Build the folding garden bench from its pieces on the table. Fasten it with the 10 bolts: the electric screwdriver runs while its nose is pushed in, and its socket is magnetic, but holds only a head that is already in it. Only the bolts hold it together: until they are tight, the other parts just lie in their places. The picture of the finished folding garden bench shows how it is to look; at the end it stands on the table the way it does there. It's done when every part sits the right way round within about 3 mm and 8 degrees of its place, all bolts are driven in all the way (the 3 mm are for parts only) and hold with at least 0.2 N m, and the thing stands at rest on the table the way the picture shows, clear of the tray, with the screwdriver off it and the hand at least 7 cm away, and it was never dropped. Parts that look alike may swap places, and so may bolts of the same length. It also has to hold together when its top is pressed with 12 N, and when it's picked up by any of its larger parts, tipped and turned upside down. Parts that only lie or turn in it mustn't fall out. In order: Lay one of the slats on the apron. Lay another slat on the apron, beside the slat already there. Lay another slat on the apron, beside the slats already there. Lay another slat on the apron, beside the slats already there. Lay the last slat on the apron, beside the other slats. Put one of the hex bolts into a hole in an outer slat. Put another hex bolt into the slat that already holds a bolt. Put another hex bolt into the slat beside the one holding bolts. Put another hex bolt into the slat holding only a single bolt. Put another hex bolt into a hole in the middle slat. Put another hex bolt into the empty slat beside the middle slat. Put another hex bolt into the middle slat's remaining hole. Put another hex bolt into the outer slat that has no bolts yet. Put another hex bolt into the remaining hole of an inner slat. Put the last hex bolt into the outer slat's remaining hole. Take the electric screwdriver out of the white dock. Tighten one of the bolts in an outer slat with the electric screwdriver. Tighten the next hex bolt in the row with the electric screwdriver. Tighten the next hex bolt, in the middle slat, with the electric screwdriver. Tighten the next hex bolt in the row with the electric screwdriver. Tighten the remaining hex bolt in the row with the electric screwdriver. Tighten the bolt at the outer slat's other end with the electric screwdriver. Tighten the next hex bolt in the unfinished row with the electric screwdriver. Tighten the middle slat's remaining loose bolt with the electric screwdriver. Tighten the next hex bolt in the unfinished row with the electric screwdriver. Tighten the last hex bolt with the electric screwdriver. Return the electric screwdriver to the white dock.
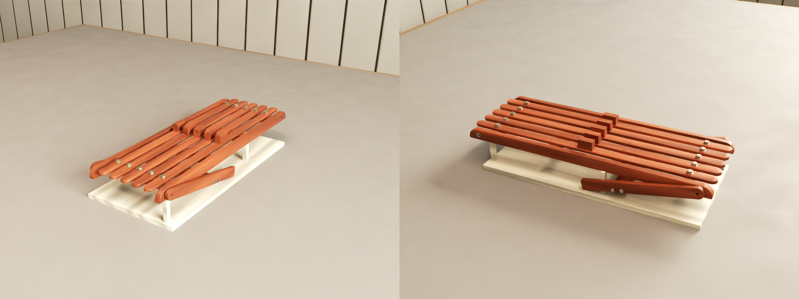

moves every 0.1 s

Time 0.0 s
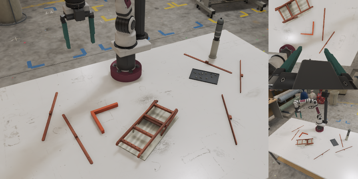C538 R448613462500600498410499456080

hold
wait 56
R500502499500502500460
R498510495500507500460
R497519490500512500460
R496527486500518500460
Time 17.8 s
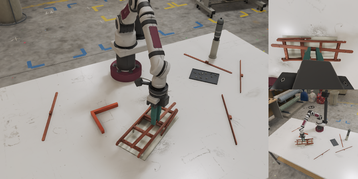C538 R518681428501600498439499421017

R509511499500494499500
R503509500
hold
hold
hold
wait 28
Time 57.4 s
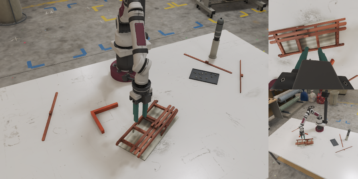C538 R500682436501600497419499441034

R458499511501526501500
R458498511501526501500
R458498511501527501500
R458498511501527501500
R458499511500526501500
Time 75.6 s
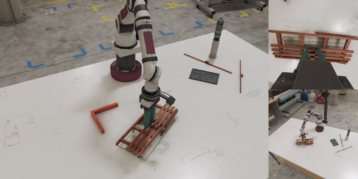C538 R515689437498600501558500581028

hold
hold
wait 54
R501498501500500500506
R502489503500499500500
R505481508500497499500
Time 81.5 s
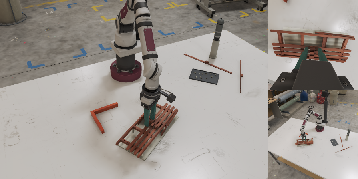C538 R516686438498600501557501582034

R514483522501493498500
R524490536501489497500
R529494543501487497500
R529495544501486496500
R530497544502485496500
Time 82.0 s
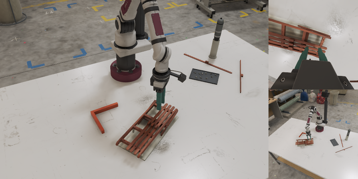C538 R529681458503600501538498593034

R530499545502485496500
R531500545502486496500
R532500545502486495500
R531499545502485495500
R530498546502486496500
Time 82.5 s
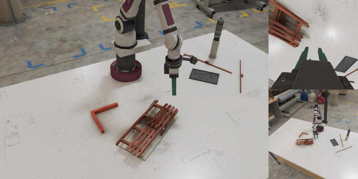C538 R546680482509600503511496599034

R530498546502486496500
R531498545502485495500
R531499545502485495500
R530500545502486495500
R528501545502486495500
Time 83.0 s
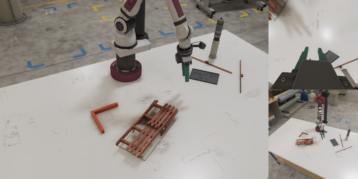C538 R562680506514599507485495599034

R528502546502485495500
R529502546502485496500
R530502546502486496500
R531503546503486495500
R531504545503486495500
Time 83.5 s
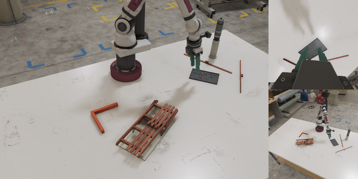C538 R577682530518598513459496591034

R531505544502486495500
R531505545502485495500
R530504546502485495500
R529503545502486495500
R527503543502487496500
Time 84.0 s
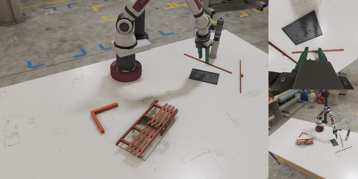C538 R593684553520596519436499577034

R525504539502488496500
R521505533501489496500
R517506527501491497500
R512508518501495498500
R506510509501498498500
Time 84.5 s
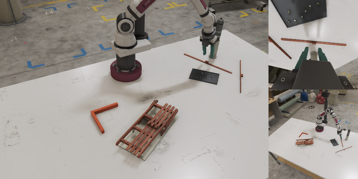C538 R602688566521595522425501566034

R503507503
hold
hold
hold
hold
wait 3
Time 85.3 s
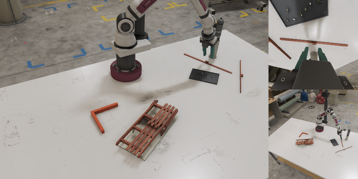C538 R602689567522595523425501566034

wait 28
R500500500500499500494
R500504501
R499509503500500500500
R499513504500501500500
R499515503
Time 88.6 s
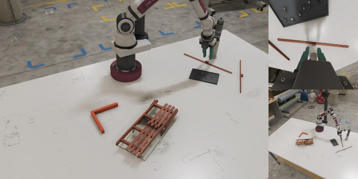C538 R602693568522595523425501566028

R500515502
R500513501
R500511501
R500508500
R500504500
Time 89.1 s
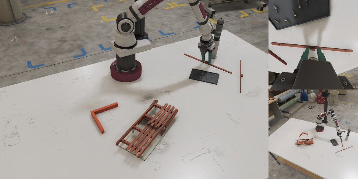C538 R602699568522595523425501566028

hold
hold
R500500500500500500485
hold
hold
hold
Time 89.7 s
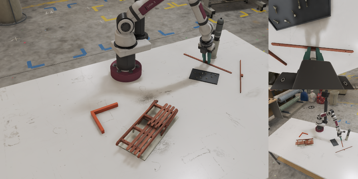C538 R602700568522595523425501566017

hold
hold
R500498500500500500494
R500493500
R500488500
R500484500
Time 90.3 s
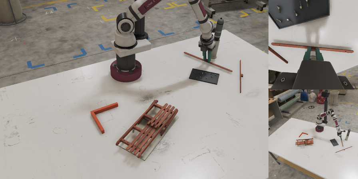C538 R602696568522595523425501566017

R500482500
R500483500
R500487500
hold
hold
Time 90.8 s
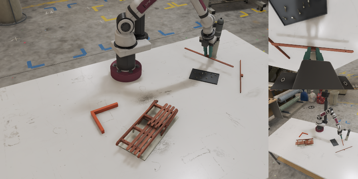C538 R602689568522595523425501566017

hold
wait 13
R500499499
R496495495500498500500
R491491488500495500500
R483490477500491500500
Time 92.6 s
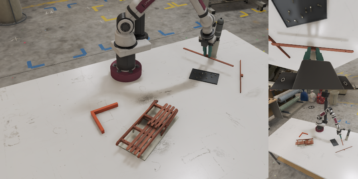C538 R600687566521595524423502563017

R476492467500488501500
R472494460500485501500
R471495458500484501500
R470496457499484501500
R468496457499484501500
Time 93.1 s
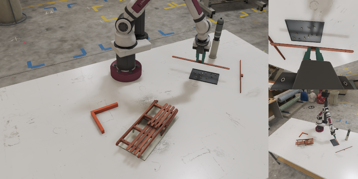C538 R583683542514595529407502538017

R468496456499483501500
R469496455499483501500
R469496454499484501500
R469496455499484501500
R469496456499483501500
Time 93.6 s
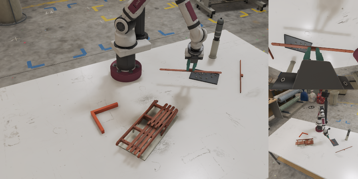C538 R566681518505594533400502508017

R470497456499483501500
R470498457499484502500
R469498457498484501500
R469498456498483501500
R468499454499483501500
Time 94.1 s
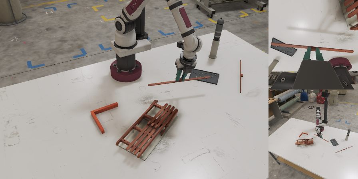C538 R549679495495595532403502478017

R468500454499484501500
R469500454499484501500
R470501454499483501500
R470501454499483501500
R470502455498483501500
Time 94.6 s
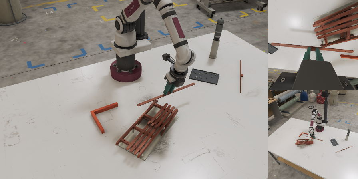C538 R532679470486595529414503450017

R470502455498483501500
R469502455499483501500
R469501456499484501500
R470502457498485501500
R473503460498485501500
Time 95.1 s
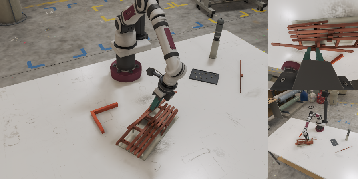C538 R517680449478595524430502429017

R476503465499487500500
R480503472499490500500
R487506481499493501500
R493510490499496501500
R498507496
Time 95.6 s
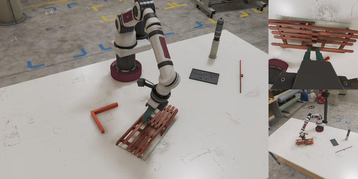C538 R508683436474595520442502418017

hold
hold
R500500500
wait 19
R500501500
R500503500
R500505500
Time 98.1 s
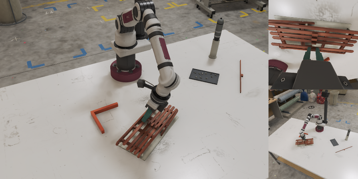C538 R508684436474595520443501418017

R500506500
R500507500
R500507500
R500506501
R500505501
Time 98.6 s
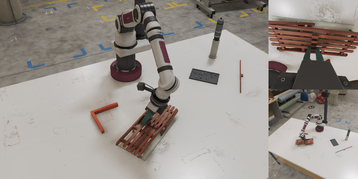C538 R508688437474595520442501418017

R500504500
R500503499
R500503500
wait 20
R500502500500500500515
R501501500500500500511
hold
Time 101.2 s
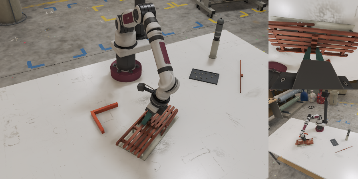C538 R508689436474595520442501418021

hold
hold
hold
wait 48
R500498500500500500506
R502489501
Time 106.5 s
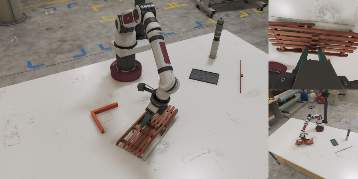C538 R509688436474595519442501418032

R506481504499500499500
R517484513499499498500
R529491523499498497500
R535495529499498496500
R538496531499498496500
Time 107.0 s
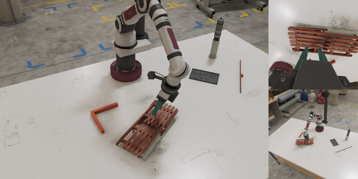C538 R522681446478596516445501417034

R540497532498497496500
R540498532498497495500
R540499532499498495500
R540499532499498495500
R540499532499498495500
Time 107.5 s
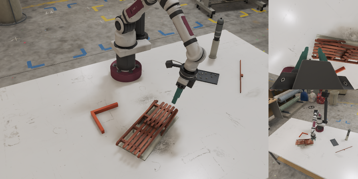C538 R544680463485598510450501414034

R541498532499498495500
R541499531499498495500
R541500531499497495500
R540500532499497495500
R540500532499498495500
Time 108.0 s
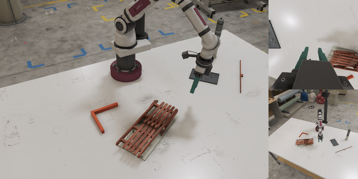C538 R567680479492599506454501411034

R541501532499498494500
R541501532499498494500
R541501531499498495500
R542502531498497495500
R541503531498497495500
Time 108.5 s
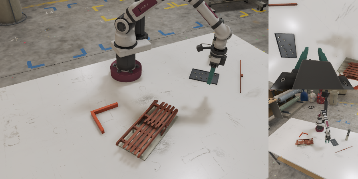C538 R589681496499600501459501409034

R541503531499497495500
R541503531499498494500
R541504532499498494500
R542505532498497495500
R542506531498497495500
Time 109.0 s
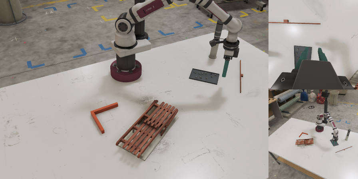C538 R612683512507600498463500407034

R541505530499498494500
R540504531499498494500
R541505531498497494500
R540506530498497495500
R537506527499498495500
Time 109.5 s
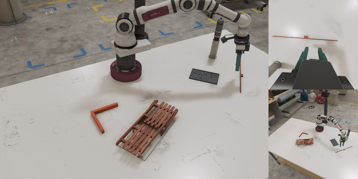C538 R633685528515599495467500405034

R532505523499498495500
R524505517499498496500
R516505512
R510508507
R506510503500500498500
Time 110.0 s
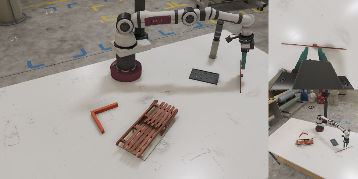C538 R642688535519598493469499405034

R503507501
hold
hold
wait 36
R501502499501500500500
R502506496503500499500
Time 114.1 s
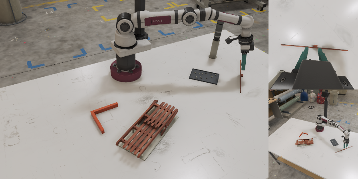C538 R643689535520598494469500405034

R504510494505500498500
R505512493507500498500
R504513493506501499500
R503513496503501499500
R502511498501500499500
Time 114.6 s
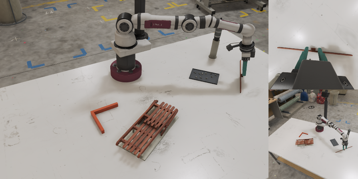C538 R645696532522597502468510406034

R501509500
R500507501
R498503502
R495500502
R493499503
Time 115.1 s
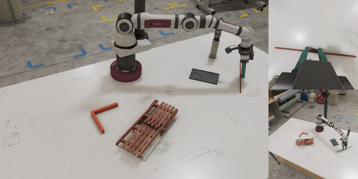C538 R644699532523597503469510406034

R492500503
R492500502
R493500501
R494500502
R496499501
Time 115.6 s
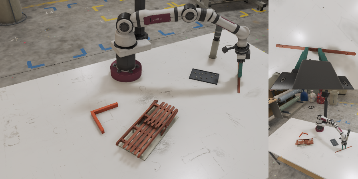C538 R640699534523597503469510406034

hold
hold
hold
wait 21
R500500500500500500494
R500501500499500501500
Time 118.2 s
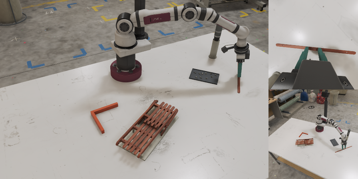C538 R640699534523597503469510406031

R500502500497500501500
R501502500495500501500
R500502500494500501500
R500502500495500501500
R500501499497500501500
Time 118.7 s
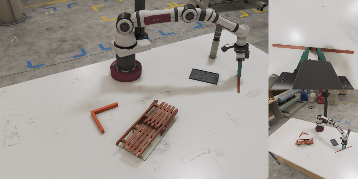C538 R640700534520598495469502405028

R500501499498500501500
hold
hold
R501500500500500500485
hold
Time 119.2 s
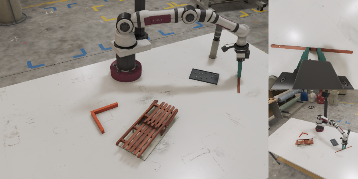C538 R640700533520598493469500405028

hold
hold
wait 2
R500499500500500500494
R500495500
R500490500
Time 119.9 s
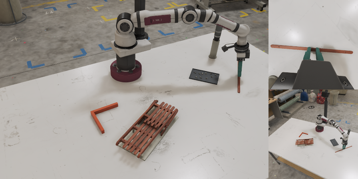C538 R640699533520598493469500405017

R500486501
R500483501
R500483500
R500486500
R500491500
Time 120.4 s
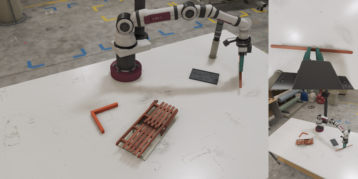C538 R640691534520598493469500405017

hold
hold
hold
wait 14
R499498499
R494493496
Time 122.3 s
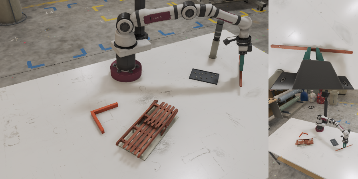C538 R640690533520598493469500405017

R488490491
R479491483500501500500
R470493476500502501500
R462494471500503501500
R458494469500503502500
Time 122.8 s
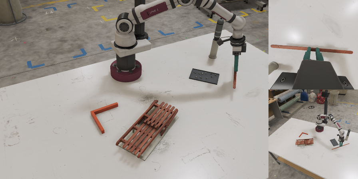C538 R627686524521598493467501406017

R457494469500503502500
R458495469499503502500
R458496469499503502500
R458496469500503502500
R457495469500503501500
